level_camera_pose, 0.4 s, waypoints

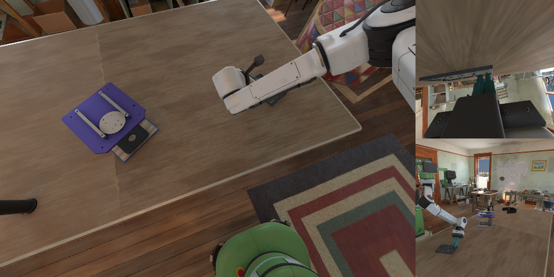R 193 494 452, 60 58 55, -68 0 73, 6. Base. Head -20 68. Camera 523, 0 93 37, 100 0 0
R548623363560558555432500573006 B500500500 E500500

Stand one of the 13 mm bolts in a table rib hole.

R513608350546580538435502576000 E499500
